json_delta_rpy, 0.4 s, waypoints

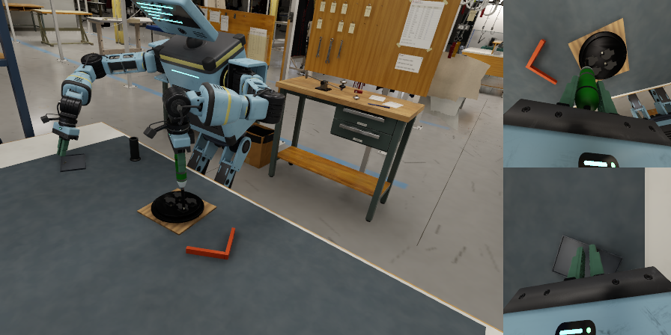R 600 -286 816, 37 3 -93, 9 -100 0, 10. L 528 376 990, -9 -3 -100, -51 -86 7, 33. Base. Camera 1126 1044 1466, -74 -49 -47, -59 80 10

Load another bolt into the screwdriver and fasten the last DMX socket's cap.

{"right": {"position": {"x": -0.1, "y": -0.2, "z": 0.1}}, "left": {"position": {"x": 0.1, "y": 0.1, "z": -4.3}, "grip": 0.00}, "base": {"forward": 0.0, "left": 0.2, "turn_left": 0.0}}
